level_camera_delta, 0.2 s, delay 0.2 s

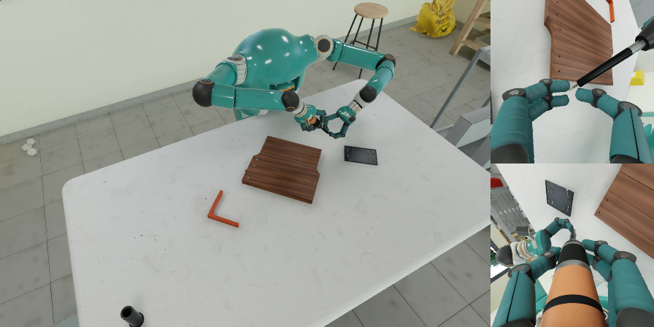R 289 857 932, 60 74 31, -77 64 -4, 26, tips 0 -22 145, 12 21 146, -12 20 146. L 361 960 974, -66 67 -33, -75 -58 33, 7, tips 0 13 129, 12 -11 131, -12 -12 130. Base. Camera 1065, -1 77 64, 100 1 0

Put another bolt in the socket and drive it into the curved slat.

R497498499500500501485t500515494i500487496m500489496 L503498502500500500503t500501500i500499500m500499500
